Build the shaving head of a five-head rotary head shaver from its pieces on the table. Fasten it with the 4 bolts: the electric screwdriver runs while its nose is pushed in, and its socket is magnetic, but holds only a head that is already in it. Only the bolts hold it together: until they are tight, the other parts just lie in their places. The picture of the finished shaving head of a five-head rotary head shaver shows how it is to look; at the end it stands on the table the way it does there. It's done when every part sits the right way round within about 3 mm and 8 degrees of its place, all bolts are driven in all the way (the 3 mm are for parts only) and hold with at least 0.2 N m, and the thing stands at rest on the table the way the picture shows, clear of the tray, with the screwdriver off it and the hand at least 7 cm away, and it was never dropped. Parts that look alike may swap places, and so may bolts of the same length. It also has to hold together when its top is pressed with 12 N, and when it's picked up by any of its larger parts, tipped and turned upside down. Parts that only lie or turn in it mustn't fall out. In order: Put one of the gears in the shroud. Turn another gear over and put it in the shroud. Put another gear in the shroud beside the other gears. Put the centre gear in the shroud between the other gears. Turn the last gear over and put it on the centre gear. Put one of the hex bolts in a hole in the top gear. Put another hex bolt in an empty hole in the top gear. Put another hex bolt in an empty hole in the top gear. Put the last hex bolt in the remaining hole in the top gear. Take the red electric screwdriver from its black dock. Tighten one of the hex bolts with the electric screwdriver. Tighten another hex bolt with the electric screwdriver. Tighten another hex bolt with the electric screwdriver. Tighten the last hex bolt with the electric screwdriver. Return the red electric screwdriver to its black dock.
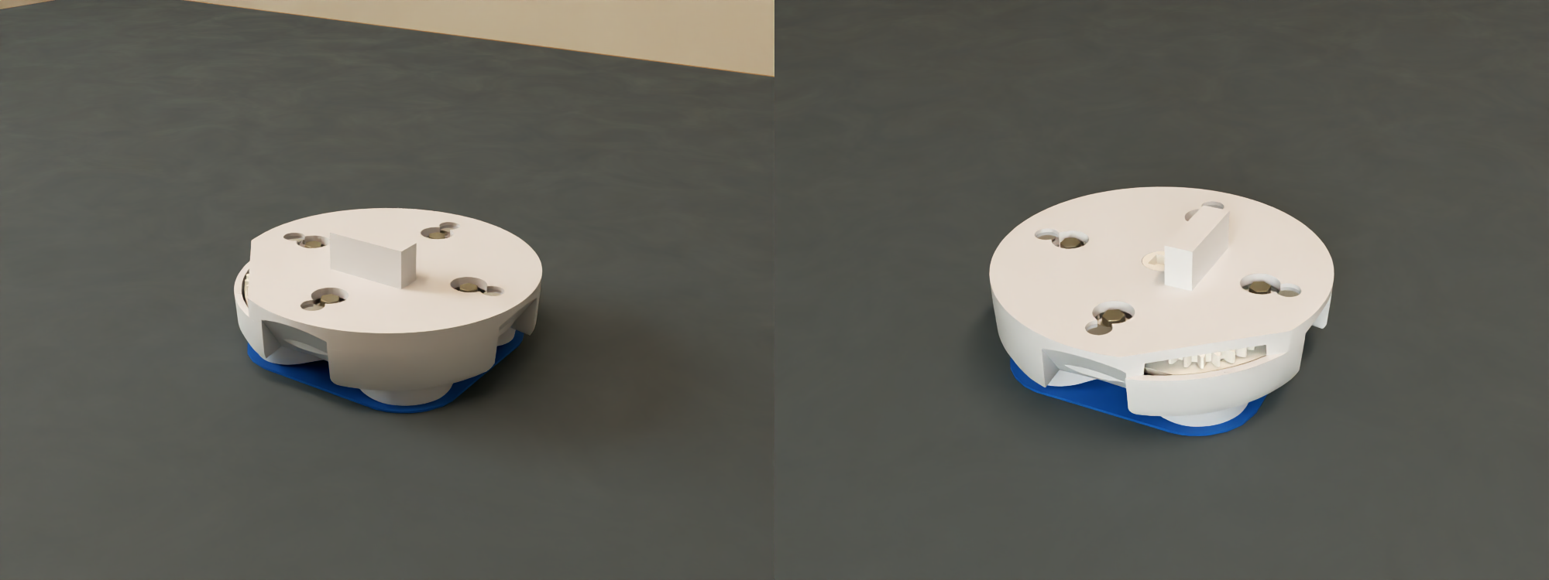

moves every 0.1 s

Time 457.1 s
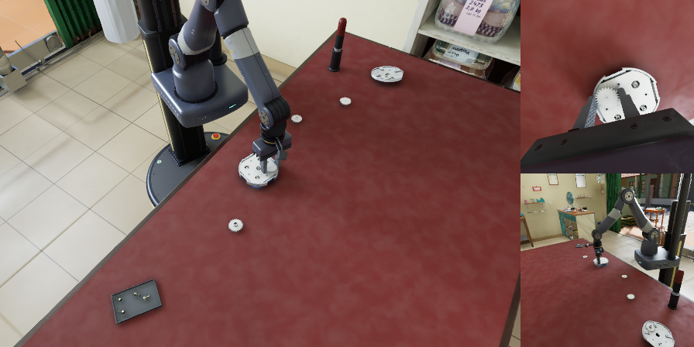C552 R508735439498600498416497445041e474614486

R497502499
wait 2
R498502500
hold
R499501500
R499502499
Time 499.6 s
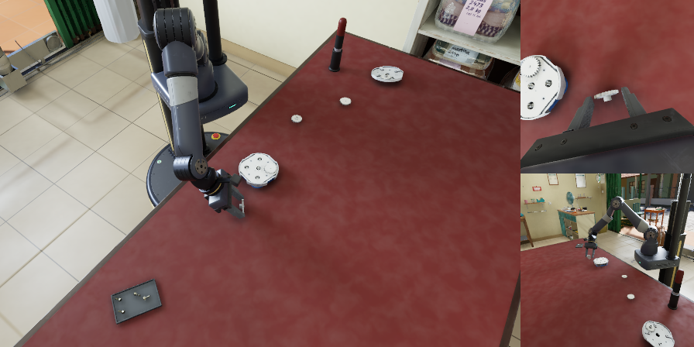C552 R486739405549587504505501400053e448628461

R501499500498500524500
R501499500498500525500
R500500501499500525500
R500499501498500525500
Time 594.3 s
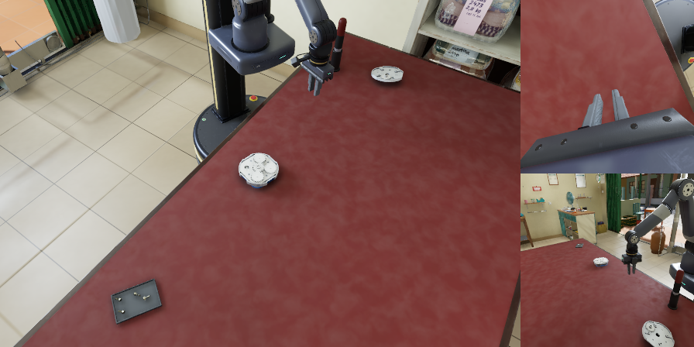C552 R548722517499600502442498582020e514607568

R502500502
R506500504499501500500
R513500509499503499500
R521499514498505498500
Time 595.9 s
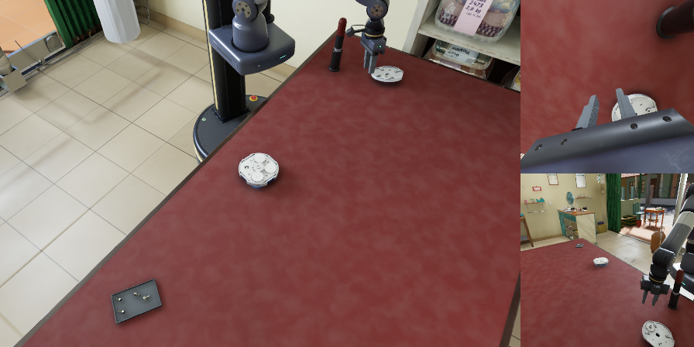C552 R606723551506599484483517597034e539613585

R536500523497508498500
R531500519497507498500
R523500514498505498500
R514500509499503498500
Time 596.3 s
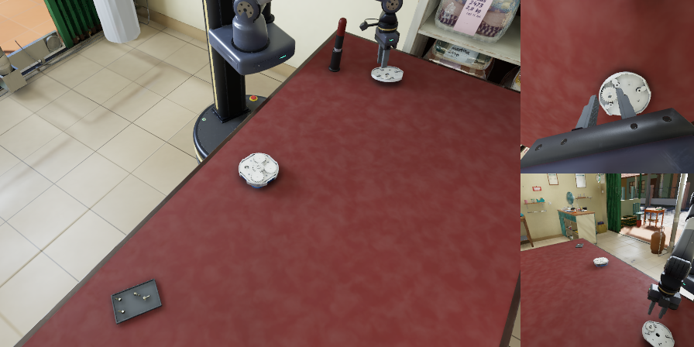C552 R618723559506598480493521598034e547618590

R506499505
R502499502
R500499500500500500500
hold
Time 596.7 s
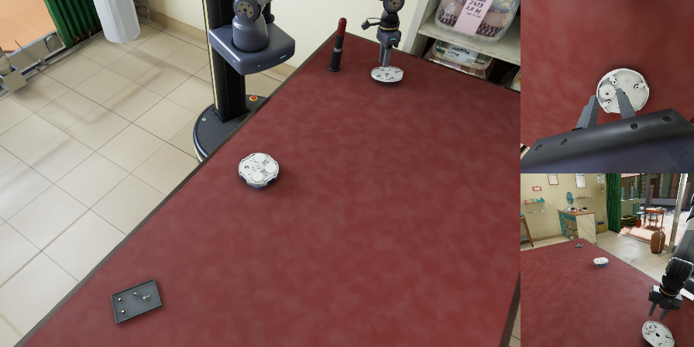C552 R620724559507598479493521598034e548618590

hold
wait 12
R499500500500500500488
R501504499
R504510497
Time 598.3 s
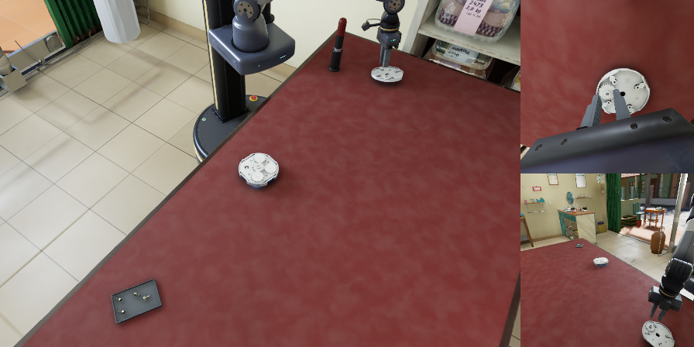C552 R620725559507598479493521598022e549619590

R507517494500501499500
R509522493
R508519494
R503514496
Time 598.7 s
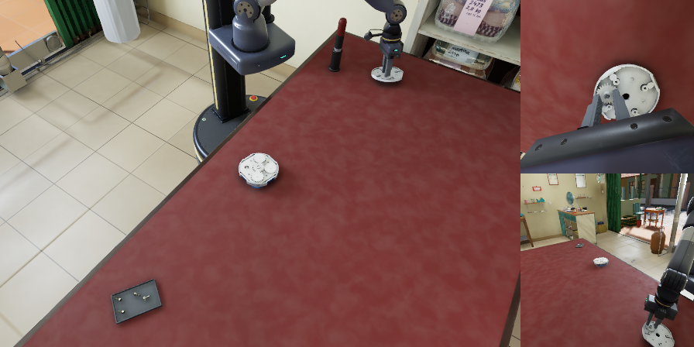C552 R624734556507598479494521598022e554625588

R500508498
R500504499
hold
R499500500
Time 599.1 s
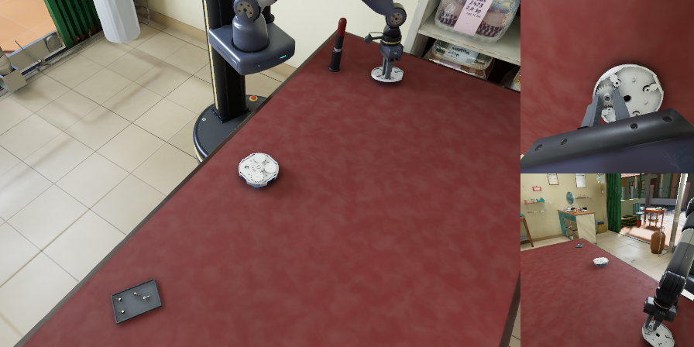C552 R624735556507598479494521598022e556626587

R499500500499500500478
R499499500
hold
hold
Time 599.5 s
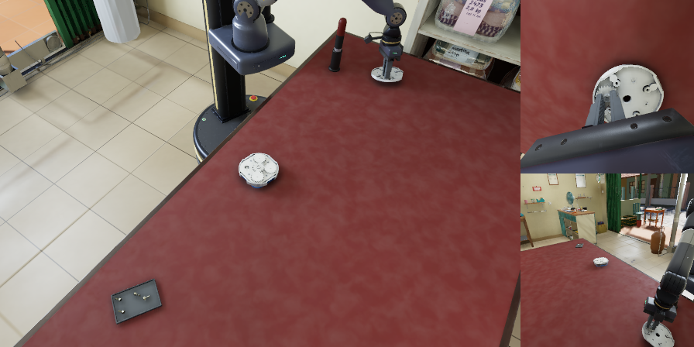C552 R624736556507597479494522597013e556626587

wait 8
R499496500
R499492500
R499486500
R498481500
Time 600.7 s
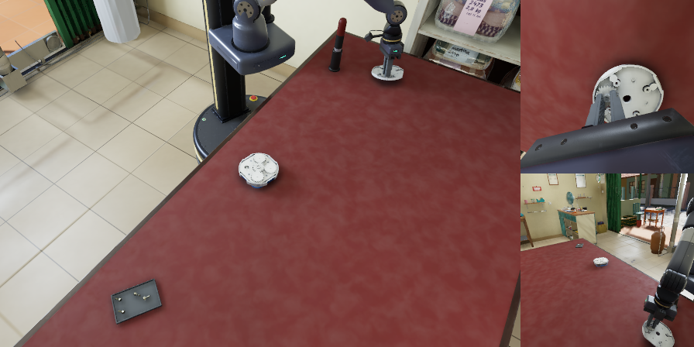C552 R624733556507597479494522597013e554625588

R495478497500498500500
R490479493500496500500
R482484486501493500500
R475489480501490500500
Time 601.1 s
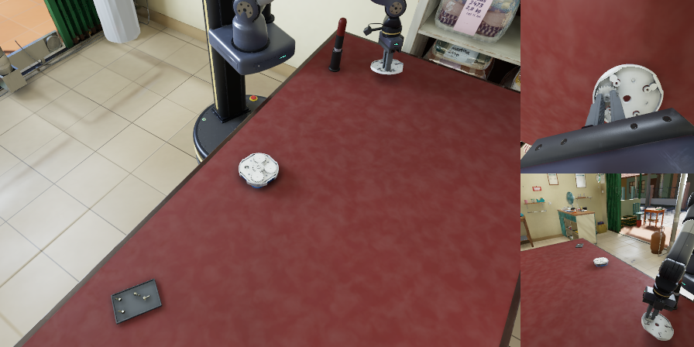C552 R620724553508598479488521597013e549619587

R467494475500487500500
R464497473500485500500
R462499471500485500500
R463499472500485500500
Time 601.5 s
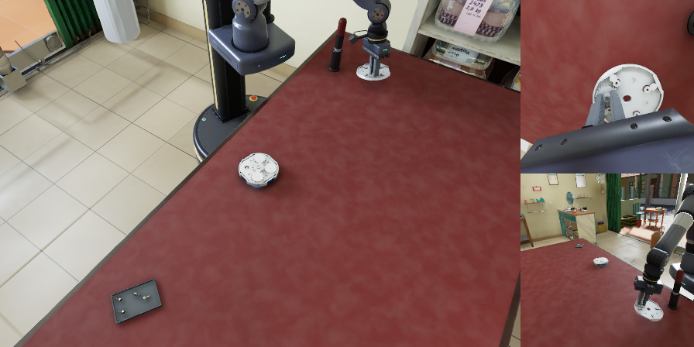C552 R605723541512598482468521592013e538613582

R462499472500484500500
R462498472500484500500
R462499472500484500500
R463499473500485500500
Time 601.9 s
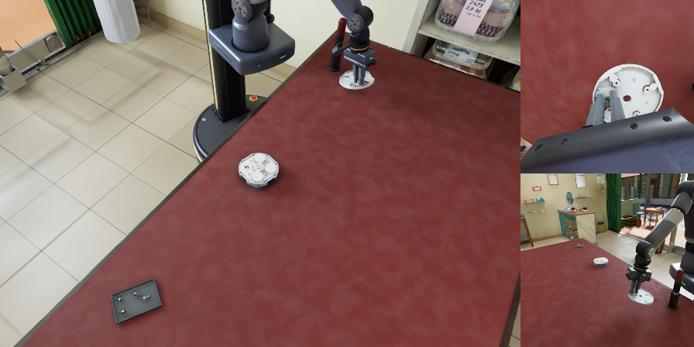C552 R589723529517598486447521582013e529610576

R462499473500485500500
R462499473499484500500
R461499473499484500500
R462498473500484500500
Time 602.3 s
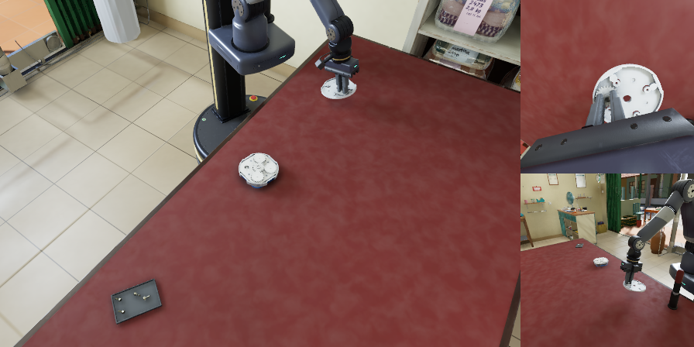C552 R572723517520597490429522567013e520608570

R462499473500484501500
R461499474500484501500
R461499475500484500500
R460499475500484500500
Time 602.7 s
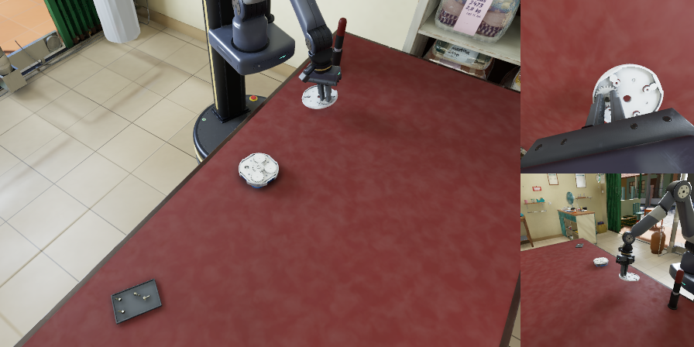C552 R555723505522597495415521548013e513609564

R461500475500485500500
R461499475500485500500
R462500476499484501500
R462500476499484501500
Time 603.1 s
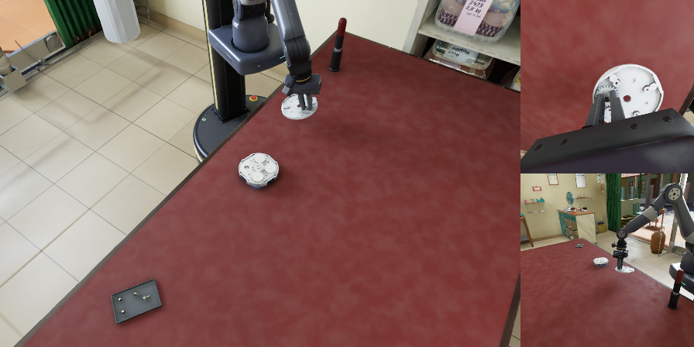C552 R538723494522597501406522526013e505612556

R462500476500485500500
R462501477500485500500
R464502479500486500500
R470503483500488501500
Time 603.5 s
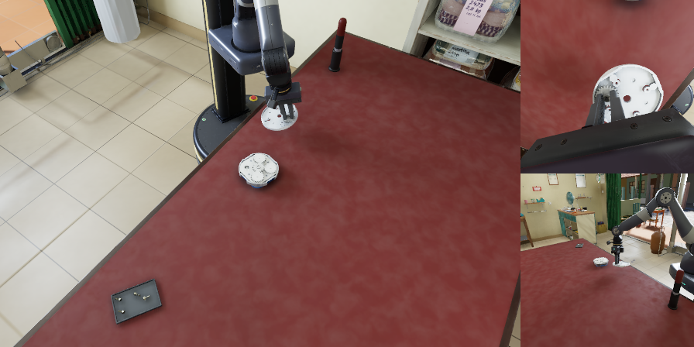C552 R522723484522597506403522504013e499617548

R478507487500491501500
R485512492500494500500
R492516496
R498517499499499500500
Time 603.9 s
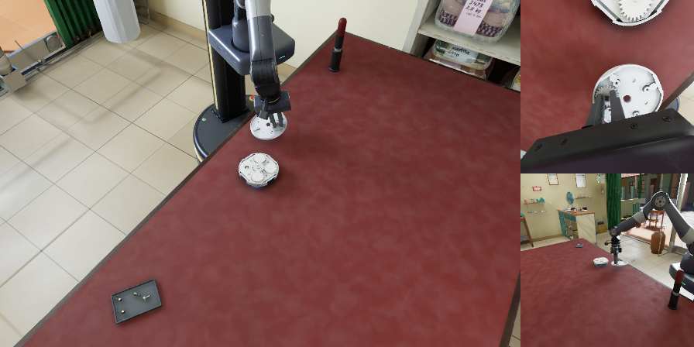C552 R515729480521597508403522495013e496622543

R500515501
R500511501
R500508501
R500504501
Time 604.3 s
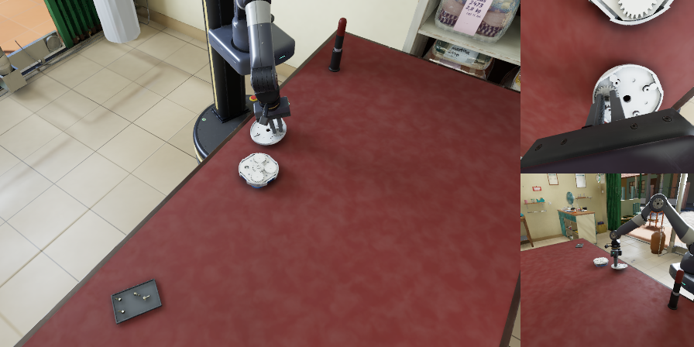C552 R515734479521597508403522494013e496624541

R500501501
hold
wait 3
R500500501
R500501501
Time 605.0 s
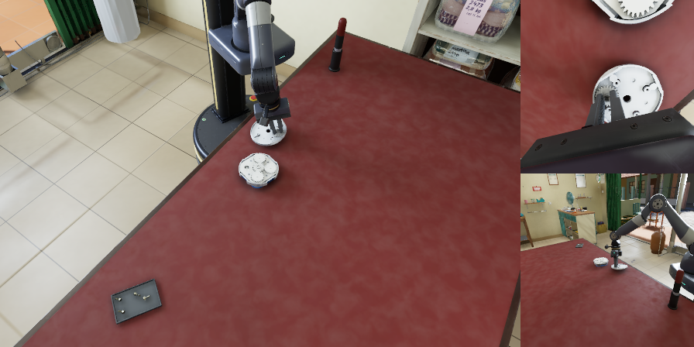C552 R515735480521597507403522494013e496624540

R500501501
R500501501
R500499501
hold
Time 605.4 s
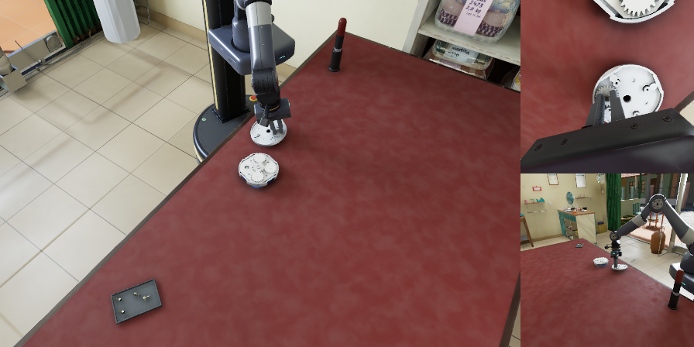C552 R515735480521598507402521494013e496624540

hold
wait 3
R499499500500500500514
R500499500500500500509
hold
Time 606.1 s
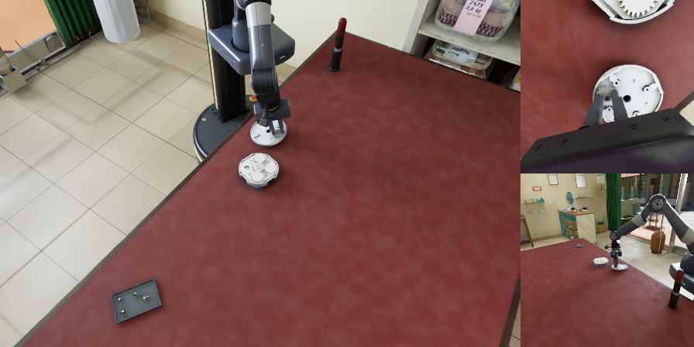C552 R515735479521597508403522494022e496624540

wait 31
R499499501
R499498501
R500495501
R500489501
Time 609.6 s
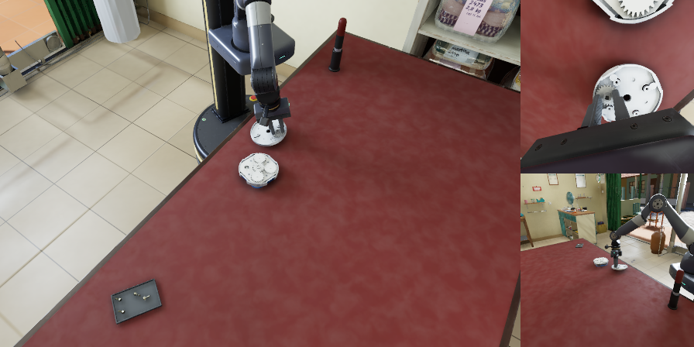C552 R515734480521597508403522494022e496624541

R500483501500500501522
R501480502499499504500
R503479504498498508500
R505484506497497513500
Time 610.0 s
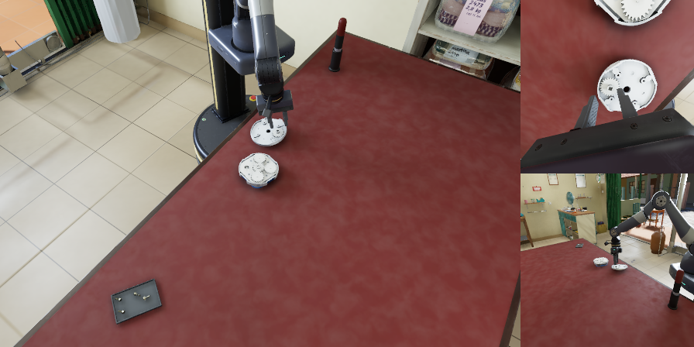C552 R516726480515599506401515493042e498620545

R507490507496495517500
R508495508495494520500
R509497509494494522500
R509499509494495522500
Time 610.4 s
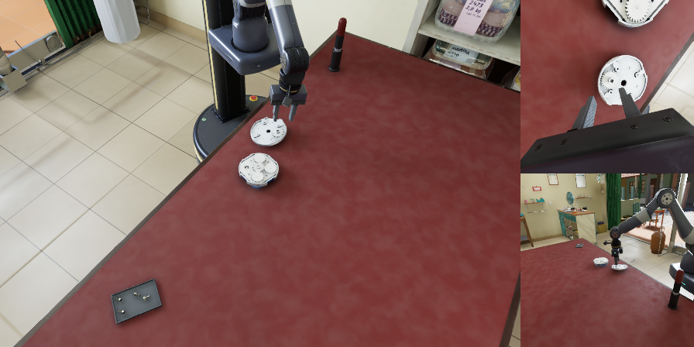C552 R519724484485599499402486485044e507617550

R509498508494495522500
R508498508494494521500
R509499509494494522500
R508499509495495522500
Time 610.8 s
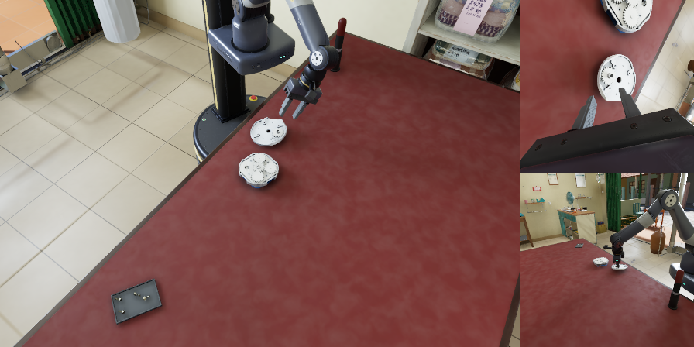C552 R523723487454588488414453480044e519619553

R508499508495495521500
R507499508495495518500
R506499507496496515500
R503498505497498510500
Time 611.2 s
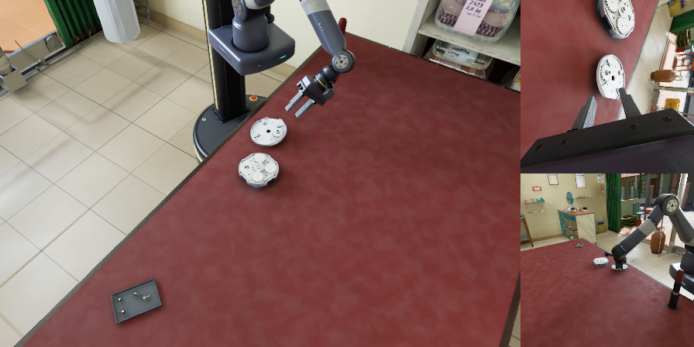C552 R527723490433571478433429479044e529624553

R501499503499499506500
hold
hold
hold
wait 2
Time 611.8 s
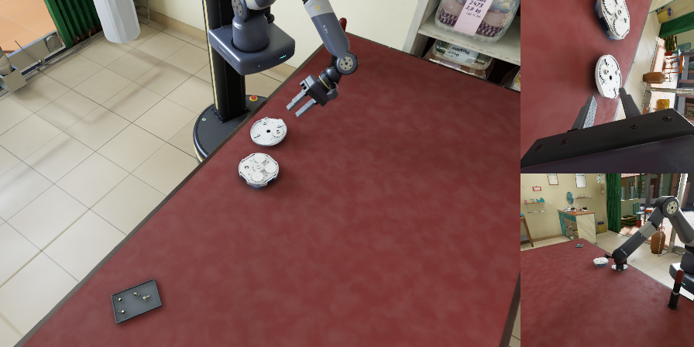C552 R527723491429567477437426479044e531625553

hold
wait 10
R498501500499499501500
R496504499498499503500
R493508498498499506500
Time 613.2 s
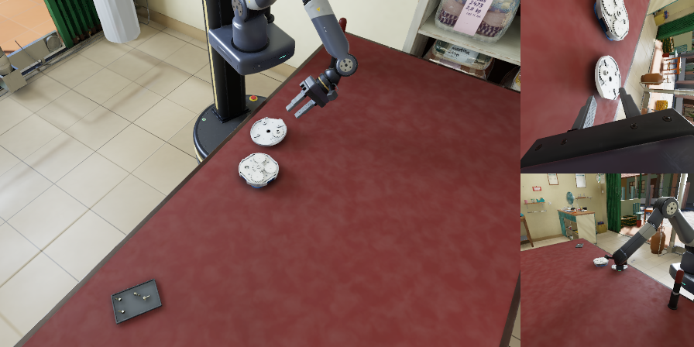C552 R526724490427564475439423479044e532626553

R489513497497499510500
R486515497496499511500
R485515496496499509500
R485512496497499507500
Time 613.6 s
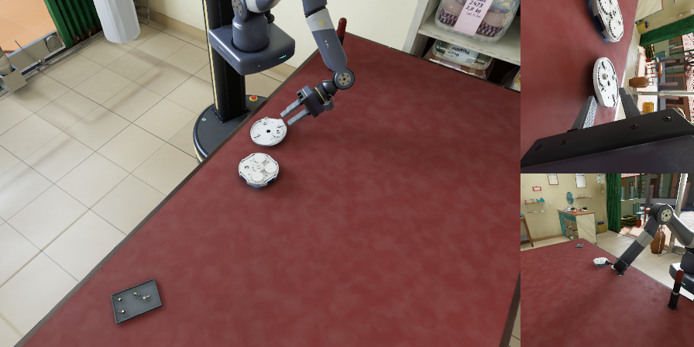C552 R521731488419552471451414483044e535634548

R486509496
R487507496
R488506496
R491505497
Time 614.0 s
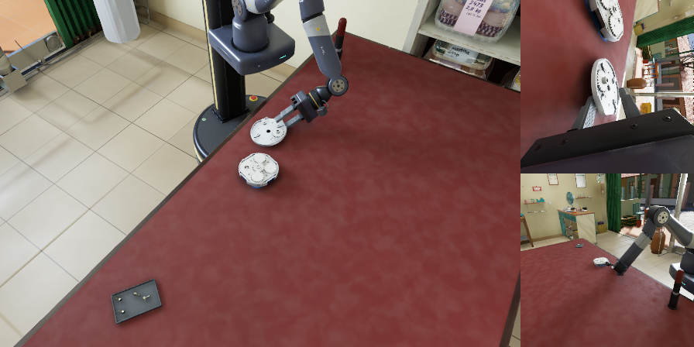C552 R516734487419550471453413483044e534636545

R494503499
R496500500500500500497
R497496500
R497494500500500500493
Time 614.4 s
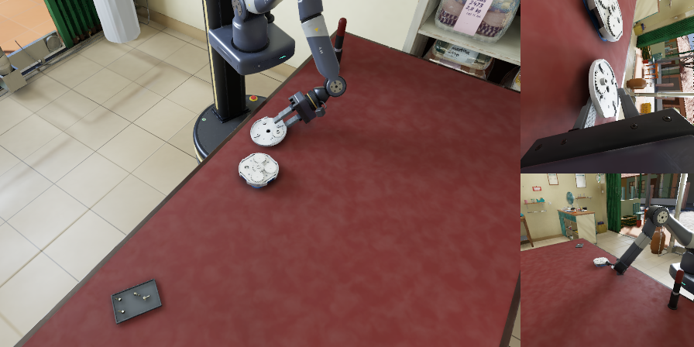C552 R514734486418550470453413483037e533636544

R498493500
R498492500500500500492
R497492500
R497492500500500500493
